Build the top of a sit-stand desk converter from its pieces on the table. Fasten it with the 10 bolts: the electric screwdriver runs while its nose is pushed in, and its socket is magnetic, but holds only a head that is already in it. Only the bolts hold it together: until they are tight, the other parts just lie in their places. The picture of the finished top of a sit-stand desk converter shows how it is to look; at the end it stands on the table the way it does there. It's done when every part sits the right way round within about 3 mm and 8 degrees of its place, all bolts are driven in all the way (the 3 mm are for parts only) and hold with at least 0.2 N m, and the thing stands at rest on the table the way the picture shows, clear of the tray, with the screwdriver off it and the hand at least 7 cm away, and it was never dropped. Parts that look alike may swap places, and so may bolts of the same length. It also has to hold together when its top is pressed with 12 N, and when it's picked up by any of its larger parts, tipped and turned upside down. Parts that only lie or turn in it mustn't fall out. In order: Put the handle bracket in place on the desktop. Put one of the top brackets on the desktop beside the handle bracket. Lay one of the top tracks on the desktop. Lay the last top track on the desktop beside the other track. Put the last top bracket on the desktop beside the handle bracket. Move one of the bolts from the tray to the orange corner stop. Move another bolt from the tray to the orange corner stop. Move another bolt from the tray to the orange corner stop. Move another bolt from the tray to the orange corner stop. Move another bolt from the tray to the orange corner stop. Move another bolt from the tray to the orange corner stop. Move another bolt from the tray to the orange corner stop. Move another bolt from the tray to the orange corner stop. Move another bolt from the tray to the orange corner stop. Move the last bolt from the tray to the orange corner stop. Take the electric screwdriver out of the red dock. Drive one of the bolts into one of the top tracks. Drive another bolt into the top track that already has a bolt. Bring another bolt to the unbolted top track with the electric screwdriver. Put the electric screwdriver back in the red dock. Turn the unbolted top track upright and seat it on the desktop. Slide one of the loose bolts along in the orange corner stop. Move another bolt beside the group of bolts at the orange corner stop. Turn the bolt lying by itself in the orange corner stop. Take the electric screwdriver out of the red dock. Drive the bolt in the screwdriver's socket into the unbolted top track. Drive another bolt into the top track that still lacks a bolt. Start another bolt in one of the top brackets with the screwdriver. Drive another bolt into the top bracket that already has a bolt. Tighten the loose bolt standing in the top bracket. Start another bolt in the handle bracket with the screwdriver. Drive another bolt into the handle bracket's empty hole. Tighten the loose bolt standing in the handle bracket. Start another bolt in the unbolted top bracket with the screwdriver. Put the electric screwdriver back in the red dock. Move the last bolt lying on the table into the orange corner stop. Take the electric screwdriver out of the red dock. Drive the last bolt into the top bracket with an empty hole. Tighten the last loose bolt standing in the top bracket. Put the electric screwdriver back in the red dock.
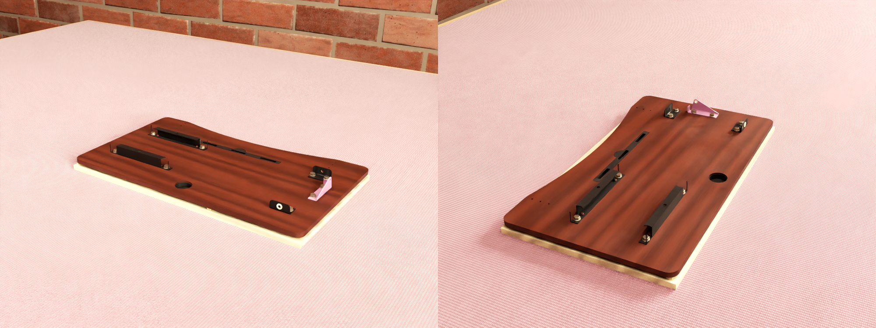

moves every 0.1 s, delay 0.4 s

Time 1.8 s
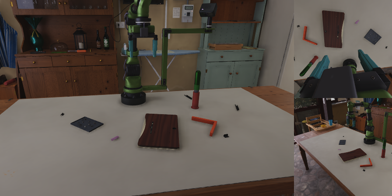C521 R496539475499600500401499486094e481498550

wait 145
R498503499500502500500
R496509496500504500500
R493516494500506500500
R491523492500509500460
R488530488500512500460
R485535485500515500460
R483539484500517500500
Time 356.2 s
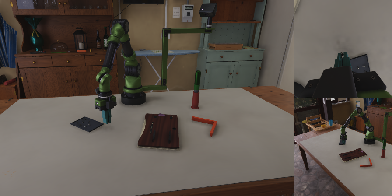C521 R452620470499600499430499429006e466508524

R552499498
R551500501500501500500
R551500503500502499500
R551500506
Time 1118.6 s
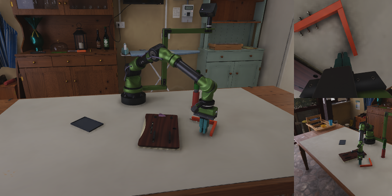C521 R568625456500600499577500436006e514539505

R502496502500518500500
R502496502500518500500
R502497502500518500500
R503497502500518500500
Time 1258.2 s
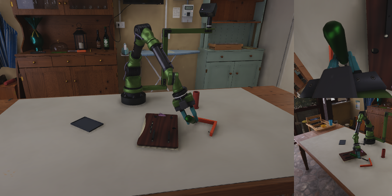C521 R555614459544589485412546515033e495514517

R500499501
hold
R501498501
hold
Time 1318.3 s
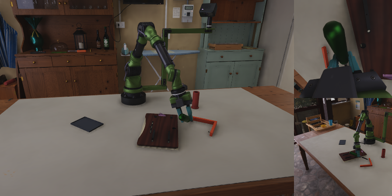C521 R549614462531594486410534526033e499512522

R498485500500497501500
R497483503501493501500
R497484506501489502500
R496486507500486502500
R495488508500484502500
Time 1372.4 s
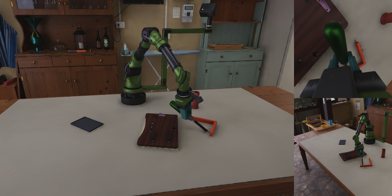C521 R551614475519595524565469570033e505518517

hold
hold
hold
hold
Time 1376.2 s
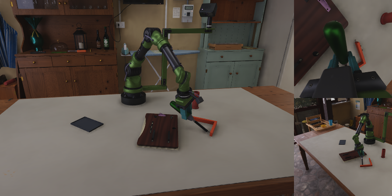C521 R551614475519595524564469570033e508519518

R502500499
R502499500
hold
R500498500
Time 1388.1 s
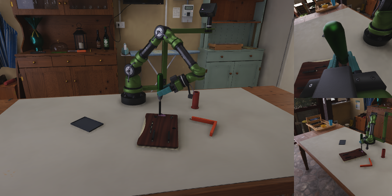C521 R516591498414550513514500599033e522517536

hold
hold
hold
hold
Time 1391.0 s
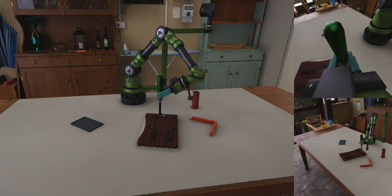C521 R516594498414549513515499599033e524518537

R501500500500500499500
R501499500
hold
hold
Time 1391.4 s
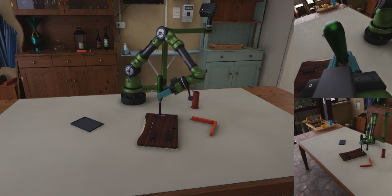C521 R516594497413548512514500599033e525519537

hold
hold
hold
hold
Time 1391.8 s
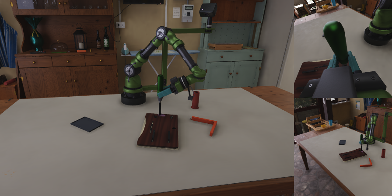C521 R516593497413548512514501599033e525518537

hold
hold
hold
hold
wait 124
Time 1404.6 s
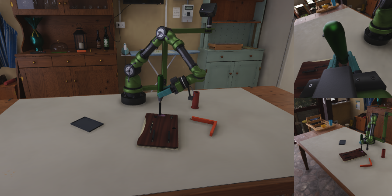C521 R516593497413549512514501599033e525518537

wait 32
R500500500
R500499500
hold
hold
hold
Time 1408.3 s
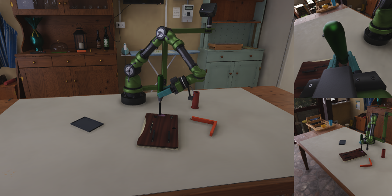C521 R516593497413549512514500599033e525518537

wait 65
R500500500
R500499500
R500498500
hold
R500498500
hold
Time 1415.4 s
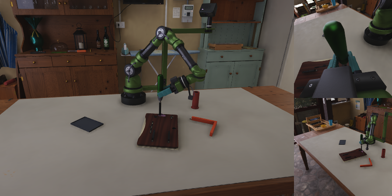C521 R516593497414549512514500599033e524518537

hold
hold
hold
hold
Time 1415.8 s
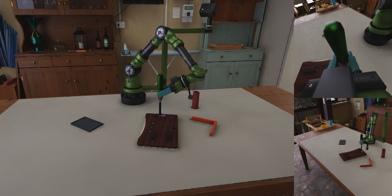C521 R516592497414549512514500599033e524518537

Re504502504
hold
hold
hold
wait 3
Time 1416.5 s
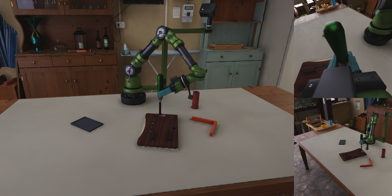C521 R516592497414549512514500599033e525518538

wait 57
R500500501
hold
R500499501
R500499502
hold
R500500501
R500501500
hold
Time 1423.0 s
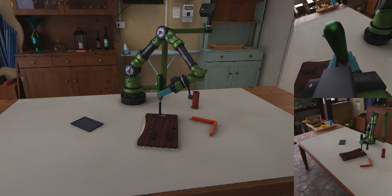C521 R516592498414549512514500599033e525518538

hold
R500499500
hold
hold
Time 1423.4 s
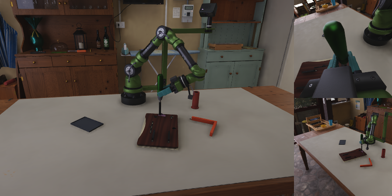C521 R516593498414549512514500599033e525518538

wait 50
R500500500
hold
R500501500
hold
hold
hold
hold
hold
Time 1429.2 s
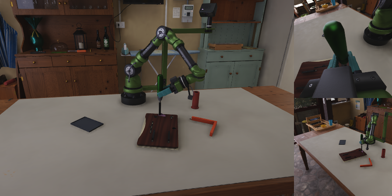C521 R516593498414549512514500599033e525518538

Re504502503
hold
hold
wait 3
R500501500
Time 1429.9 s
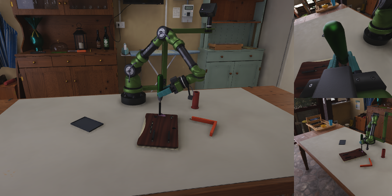C521 R516593498414549512514500599033e526518539

R500502500
R500503500
R500504500
R500505500
R500505500
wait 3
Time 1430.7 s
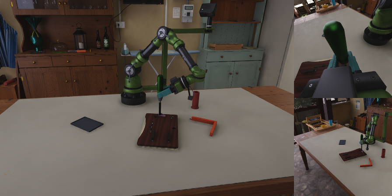C521 R516594498414549512514500599033e526519539

hold
hold
R500501500
R500500501
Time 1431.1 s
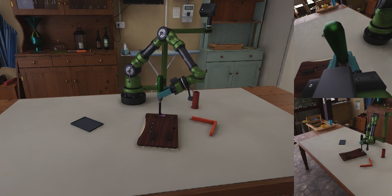C521 R516594498413548512514500599033e527519539

R500499501
R500499500
R500499500
R500499500
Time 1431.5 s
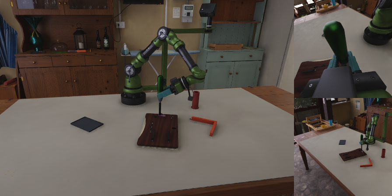C521 R516594498413549512514500599033e527519539

hold
hold
hold
Re504502505
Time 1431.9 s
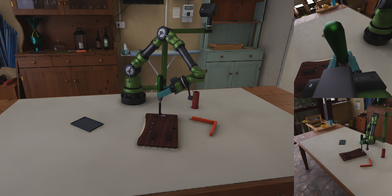C521 R516593498413549512514500599033e526519539

hold
hold
hold
hold
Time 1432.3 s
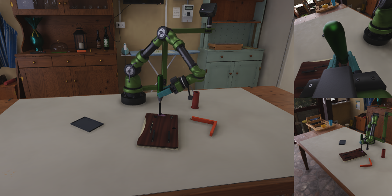C521 R516593498414549512514500599033e526518539

hold
hold
hold
hold
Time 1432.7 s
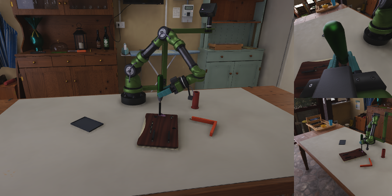C521 R516593498414549512514500599033e527519540

hold
hold
hold
hold
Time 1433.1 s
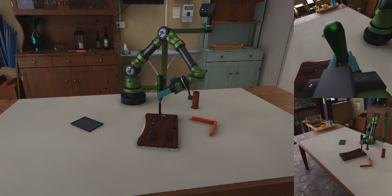C521 R516593498414549512514500599033e527519540

hold
hold
hold
hold
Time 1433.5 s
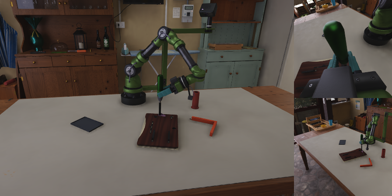C521 R516593498414549512514500599033e527519540

hold
hold
hold
hold
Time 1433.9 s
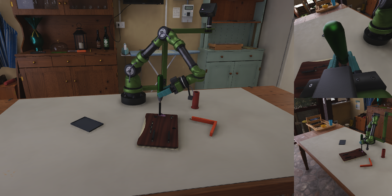C521 R516593498414549512514500599033e527519540

hold
hold
hold
hold
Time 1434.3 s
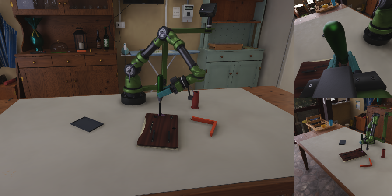C521 R516593498414549512514500599033e527519540

hold
hold
hold
hold
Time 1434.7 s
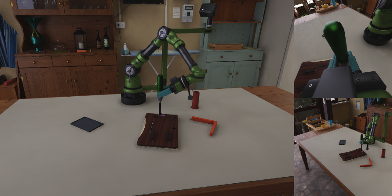C521 R516593498414549512514500599033e527519540

hold
hold
hold
hold
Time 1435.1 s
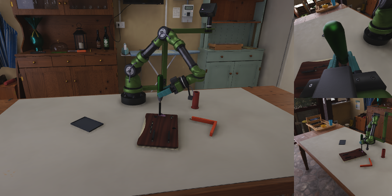C521 R516593498414549512514500599033e527519540

hold
hold
hold
hold
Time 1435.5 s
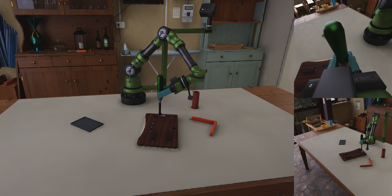C521 R516593498414549512514500599033e527519540

hold
hold
hold
hold
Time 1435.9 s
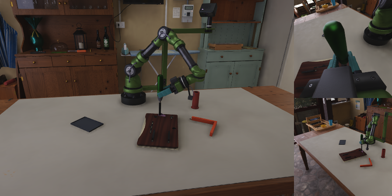C521 R516593498414549512514500599033e527519540

hold
hold
hold
hold
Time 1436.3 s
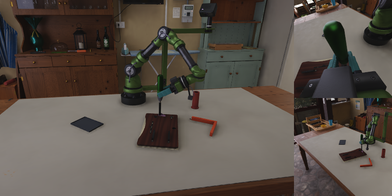C521 R516593498414549512514500599033e527519540

hold
hold
hold
hold
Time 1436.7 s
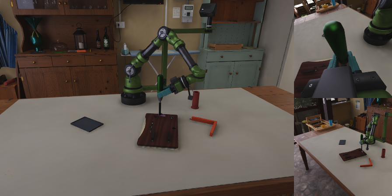C521 R516593498414549512514500599033e527519540

hold
hold
hold
hold
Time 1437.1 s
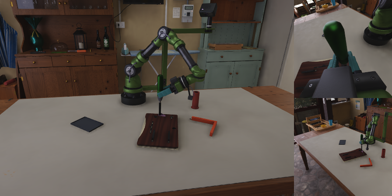C521 R516593498414549512514500599033e527519540

hold
hold
R500500499502500500500
R500500496504500499500
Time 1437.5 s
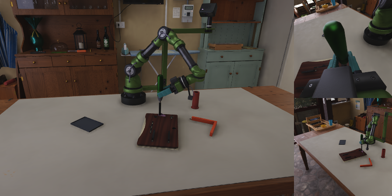C521 R516593498414549512514500599033e527519540

R500501493507500499500
R500501491509500500500
R499501488512500499500
R499502486514500499500
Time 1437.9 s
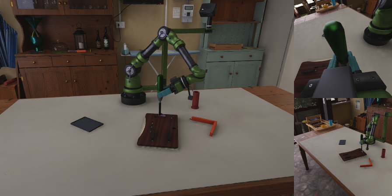C521 R516593498414549513514500599033e527519540

R499503484516500499500
R499504484516500499500
R499504486514500499500
R499504489511499500500
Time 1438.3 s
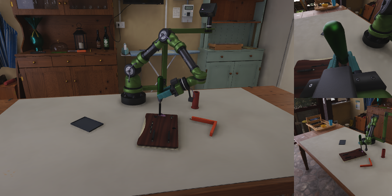C521 R516593494414548519514486598033e529522535

R499502491508499500500
R499500493506500500500
R499497494
R499494495501500500500
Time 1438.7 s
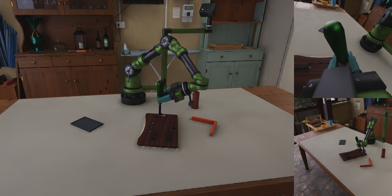C521 R515595487415543531515463592033e531530527

R500494496
hold
hold
hold
